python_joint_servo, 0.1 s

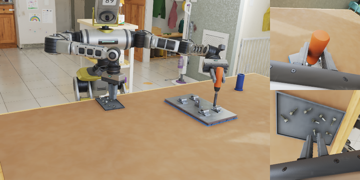R joints 97 24 -97 89 -84 85 121, 469 -71 787, 0 0 -100, -83 -55 0, 12. L joints 82 50 -71 61 96 -34 -18, 719 342 921, 86 -32 -41, -34 -94 0, 30. Torso joints 233. Base. Camera 1709 -435 1285, -88 34 -34, 34 94 4
right.servo_j([1.687, 0.414, -1.702, 1.556, -1.464, 1.488, 2.117])
right.gripper.move(0.012)
left.servo_j([1.434, 0.868, -1.234, 1.071, 1.671, -0.597, -0.315])
left.gripper.move(0.030)
torso.move(0.233)
base.move(0.000, 0.000, 0.000)

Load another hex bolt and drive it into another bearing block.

right.servo_j([1.680, 0.414, -1.714, 1.556, -1.470, 1.473, 2.132])
left.servo_j([1.420, 0.872, -1.234, 1.081, 1.668, -0.582, -0.312])
left.gripper.move(0.020)
torso.move(0.234)
